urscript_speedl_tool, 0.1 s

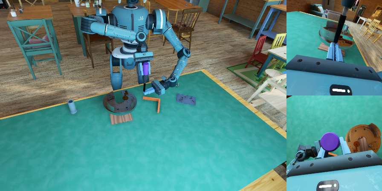R 47 574 860, 19 81 -55, -95 0 -32, 35. L 56 734 865, -89 17 -41, -42 0 91, 3. Base. Camera 876, 4 66 75, 100 -6 0

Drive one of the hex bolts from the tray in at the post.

speedl(in_tool([0.001, -0.001, -0.001, 0.36, 0.00, -0.51]), a=5) # right
rq_move(253) # right
speedl(in_tool([0.000, 0.000, 0.000, 0.00, 0.00, 0.00]), a=5) # left
rq_move(255) # left
set_base([0.000, 0.000, 0.00])
